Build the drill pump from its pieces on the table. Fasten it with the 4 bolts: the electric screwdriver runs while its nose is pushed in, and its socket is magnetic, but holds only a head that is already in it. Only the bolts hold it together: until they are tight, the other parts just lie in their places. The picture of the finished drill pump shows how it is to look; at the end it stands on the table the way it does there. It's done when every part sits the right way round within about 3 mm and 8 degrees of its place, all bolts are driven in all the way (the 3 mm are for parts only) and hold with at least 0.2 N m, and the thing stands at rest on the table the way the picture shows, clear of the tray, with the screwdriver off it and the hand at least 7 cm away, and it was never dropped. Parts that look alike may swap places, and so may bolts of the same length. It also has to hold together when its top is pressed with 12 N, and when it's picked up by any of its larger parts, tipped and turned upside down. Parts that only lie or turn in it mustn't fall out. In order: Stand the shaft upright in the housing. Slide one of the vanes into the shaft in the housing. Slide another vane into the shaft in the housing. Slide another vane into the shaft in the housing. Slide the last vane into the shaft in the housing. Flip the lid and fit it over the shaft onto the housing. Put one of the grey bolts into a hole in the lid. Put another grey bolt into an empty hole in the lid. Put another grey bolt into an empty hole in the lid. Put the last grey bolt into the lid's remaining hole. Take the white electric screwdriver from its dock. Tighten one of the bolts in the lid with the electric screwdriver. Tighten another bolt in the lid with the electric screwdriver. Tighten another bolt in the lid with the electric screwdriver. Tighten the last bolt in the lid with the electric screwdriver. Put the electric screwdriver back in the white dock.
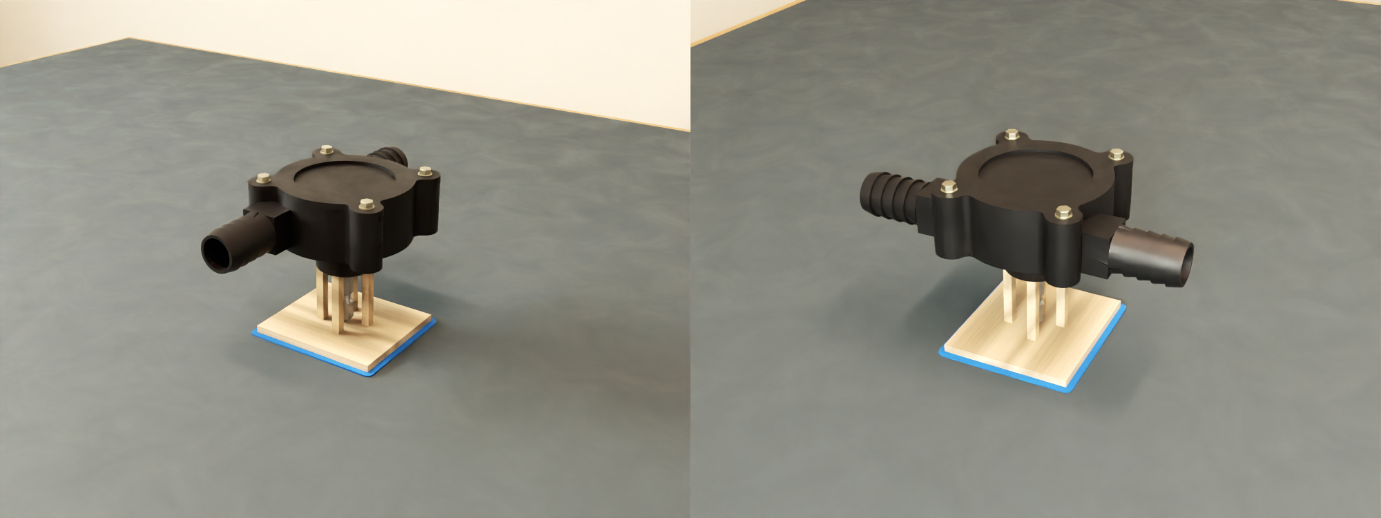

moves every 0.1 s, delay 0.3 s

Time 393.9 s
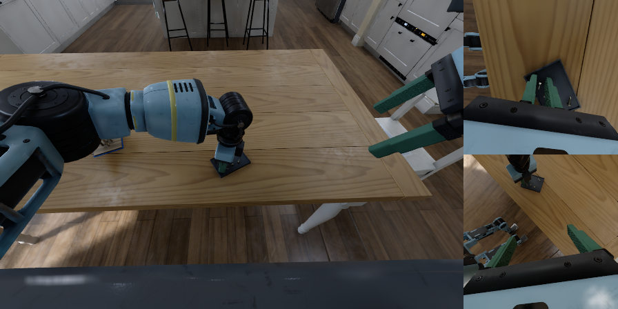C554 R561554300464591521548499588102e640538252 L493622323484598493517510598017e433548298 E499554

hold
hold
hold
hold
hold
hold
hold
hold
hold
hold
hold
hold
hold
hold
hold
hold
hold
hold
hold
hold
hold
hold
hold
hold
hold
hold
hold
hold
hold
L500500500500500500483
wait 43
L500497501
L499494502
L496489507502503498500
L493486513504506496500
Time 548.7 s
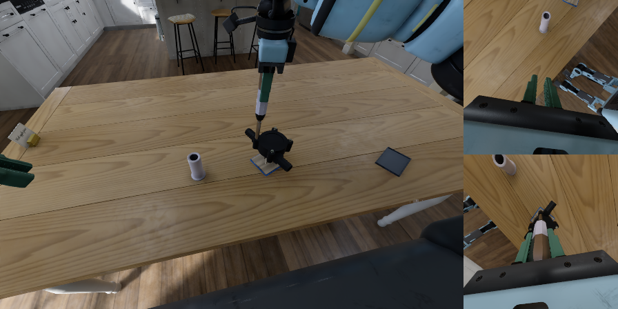C550 R519559350501600502510498600027e583520312 L423553289532590528567499425015e361550232 E488550

hold
hold
hold
hold
R499508500
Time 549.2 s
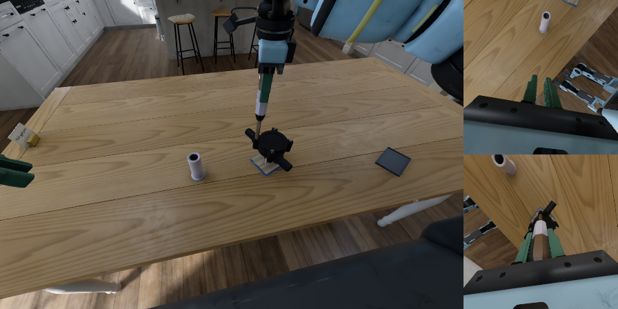C550 R519559350501600502509498600027e583520312 L423553289532590528567499425015e361550232 E488550

hold
hold
R500508501
hold
R499508500
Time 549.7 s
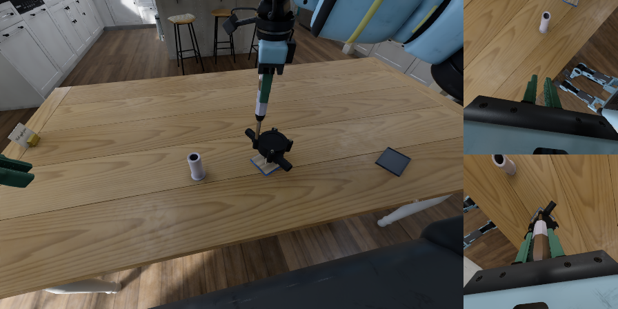C550 R519559350501600502510498600027e583520312 L423553289532590528567499425015e361550232 E488550

R499508500
hold
hold
hold
R499508500
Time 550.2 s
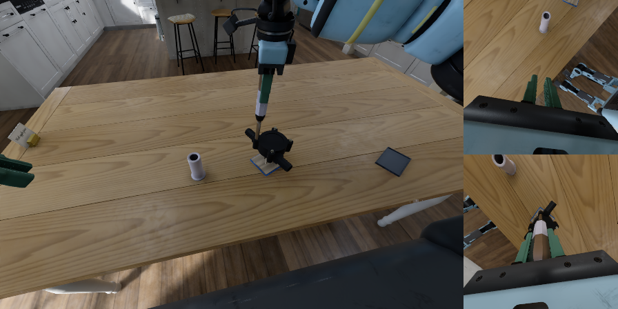C550 R519559350501600502509498600027e584521312 L423553289532590528567499425015e361550232 E488550

hold
hold
hold
hold
hold
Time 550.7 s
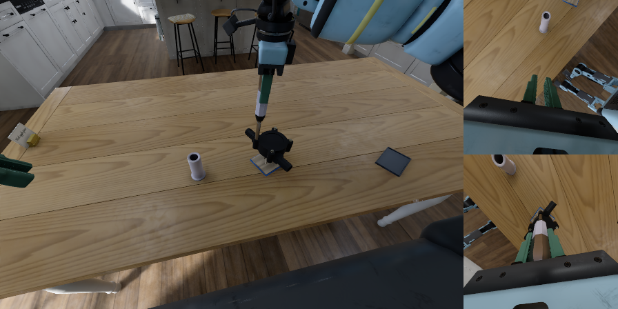C550 R519559350501600502510498600027e584521312 L423553289532590528567499425015e361550232 E488550

hold
hold
hold
hold
hold
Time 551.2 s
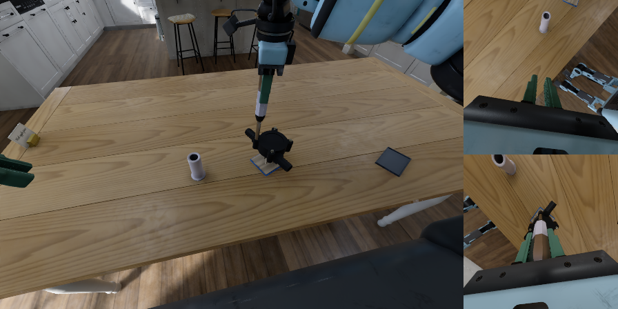C550 R519559350501600502509498600027e584521312 L423553289532590528567499425015e361550232 E488550

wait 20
R500505500
R500501500
R500496500
R501492500
R504488499
R509484498
R516488497
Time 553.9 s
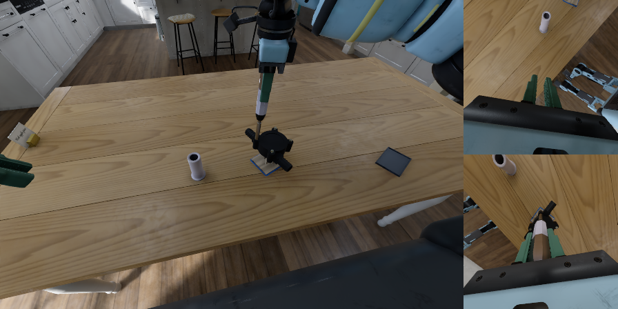C550 R519558350500600502509498600027e584520312 L423553289532590528567499425015e361550232 E488550

R523493497
R529498496
R533499496
R533499496
R529499497
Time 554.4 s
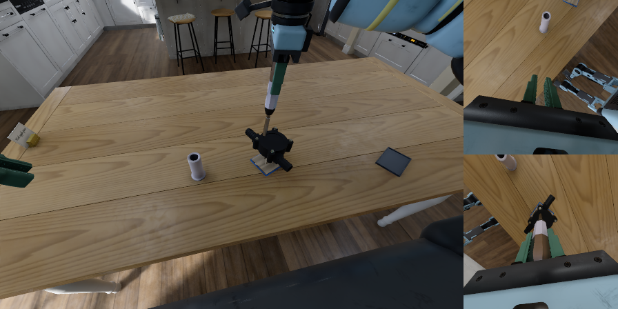C550 R527553349500600502509498600027e592519309 L423553289532590528567499425015e361550232 E488550

R522499498
R516500499
R509500499
R503500500
R500500500
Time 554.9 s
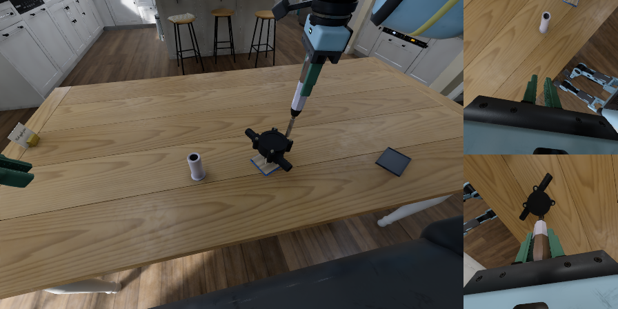C550 R542553347500600501509499600027e602521304 L423553289532590528567499425015e360550231 E488550

hold
hold
hold
hold
hold
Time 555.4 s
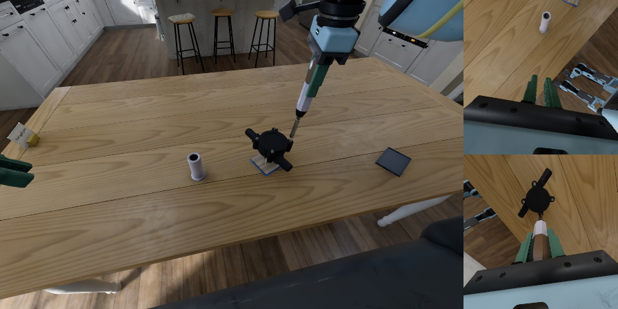C550 R544553347500600501509499600027e604521304 L423553289532590528567499425015e361550231 E488550

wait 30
R500500500
R500503499
R501505499
R501506500
R500506500
R499506500
R499506499
R499507500
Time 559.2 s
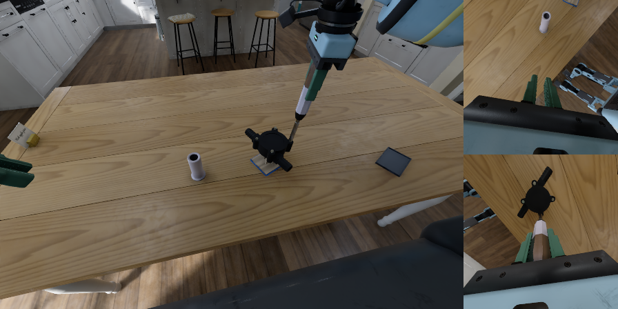C550 R544556347500600501509499600027e605523303 L423553289532590528567499425015e361550231 E488550

hold
R500505500
R500505500
R500506500
R500506501
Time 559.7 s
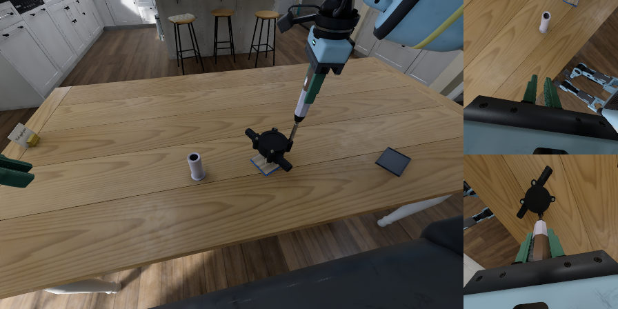C550 R544558347501600502509498600027e605523304 L423553289532590528567499425015e361550232 E488550

R500506501
R500506501
R500507500
hold
hold
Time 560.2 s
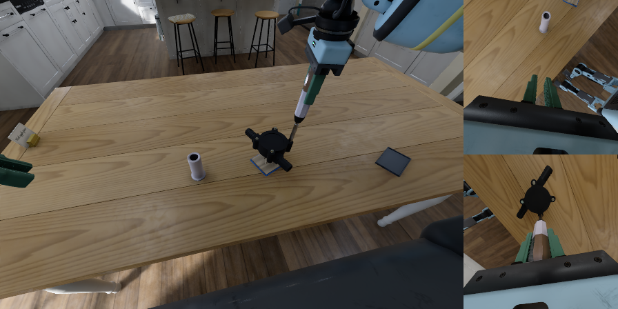C550 R544558347500600502509498600027e605524304 L423553289532590528567499425015e361550232 E488550

R499507501
hold
hold
R500508500
hold
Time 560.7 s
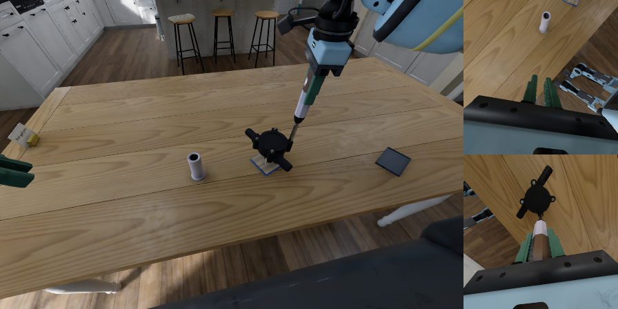C550 R544559347501600502509498600027e605524304 L423553289532590528567499425015e361550232 E488550

R500507501
hold
hold
hold
R500507500
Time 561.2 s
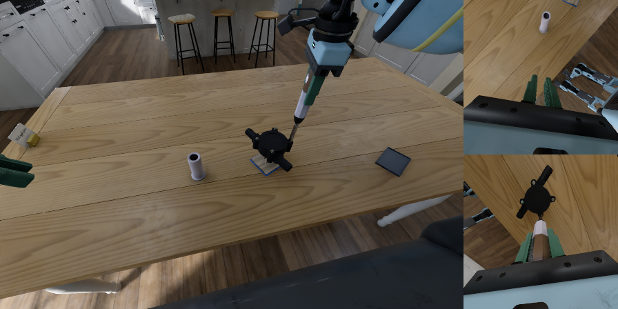C550 R544559347500600502509498600027e605524304 L423553289532590528567499425015e361550232 E488550

hold
R499508501
hold
hold
R500507500
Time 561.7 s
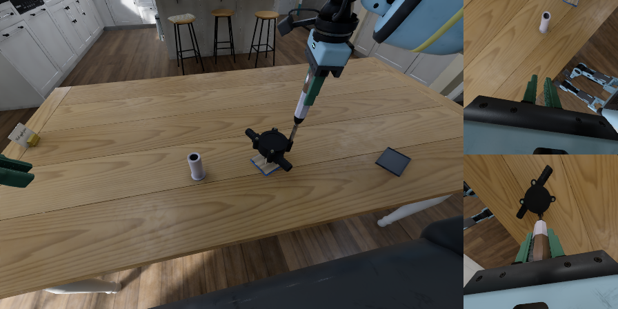C550 R544559347500600502509498600027e605524304 L423553289532590528567499425015e361550232 E488550

hold
hold
R500507501
hold
R499508501
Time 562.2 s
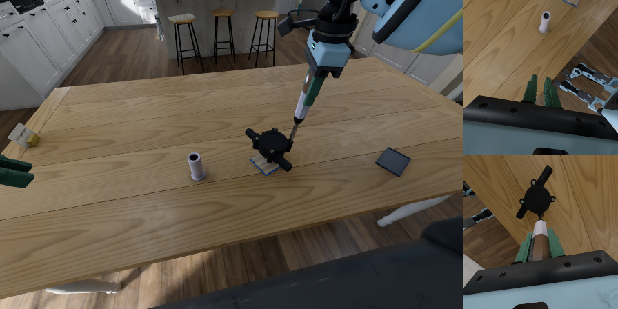C550 R544559347500600502509498600027e605524304 L423553289532590528567499425015e361550232 E488550

hold
hold
R500507500
hold
hold
